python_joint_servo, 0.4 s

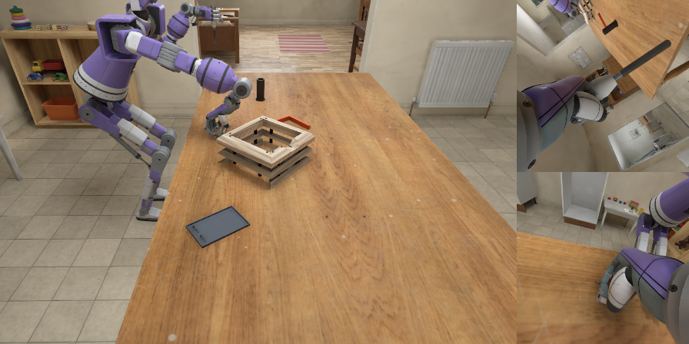R joints 123 46 -122 41 109 -104 -164, 474 -501 6, -3 -26 -96, -94 33 -6, 0, tips 18 40 106, 19 53 107, 7 44 66, -10 41 59. L joints 28 44 56 121 93 -64 -111, 468 448 297, 96 28 -6, -28 96 3, 0, tips 35 -64 103, 19 -38 68, 5 -36 68, -9 -33 63. Torso joints 307. Base. Camera 605 -1697 638, 3 83 -56, 100 -3 1
right.servo_j([2.140, 0.802, -2.127, 0.718, 1.899, -1.821, -2.871])
right.gripper.move(0.000)
right.move_thumb(0.018, 0.040, 0.106)
right.move_index(0.019, 0.053, 0.107)
right.move_middle(0.007, 0.044, 0.066)
right.move_ring(-0.010, 0.041, 0.059)
left.servo_j([0.487, 0.770, 0.969, 2.120, 1.631, -1.123, -1.941])
left.gripper.move(0.000)
left.move_thumb(0.035, -0.064, 0.103)
left.move_index(0.019, -0.038, 0.068)
left.move_middle(0.005, -0.036, 0.068)
left.move_ring(-0.009, -0.033, 0.063)
torso.move(0.307)
base.move(0.000, 0.000, 0.000)

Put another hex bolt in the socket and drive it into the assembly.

right.move_thumb(0.017, 0.041, 0.105)
right.move_index(0.019, 0.051, 0.106)
right.move_middle(0.007, 0.044, 0.068)
right.move_ring(-0.010, 0.041, 0.061)
left.servo_j([0.486, 0.775, 0.970, 2.120, 1.630, -1.125, -1.933])
left.move_thumb(0.034, -0.065, 0.102)
left.move_index(0.020, -0.045, 0.058)
left.move_middle(0.005, -0.046, 0.058)
left.move_ring(-0.010, -0.043, 0.052)
